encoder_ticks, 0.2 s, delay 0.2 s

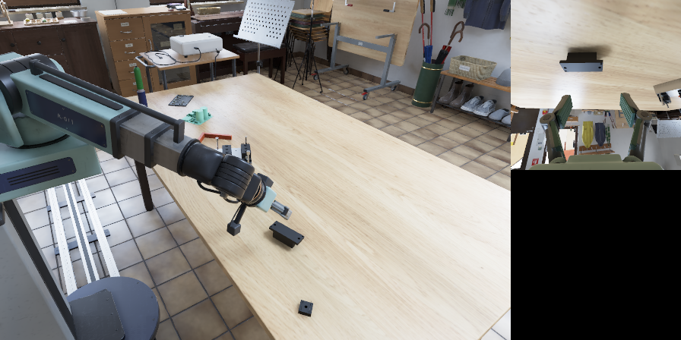R joints 57 78 55 48 41 -71 94, 491 -417 883, 61 20 -77, -31 95 0, 78. Torso joints 680. Base. Camera 91 -935 1428, 46 70 -55, 84 -55 1
2694,2941,55,48,2514,1236,3120,78,680,0,0,2048

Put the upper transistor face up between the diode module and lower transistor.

2731,2870,69,62,2558,1284,3052,78,680,0,0,2048
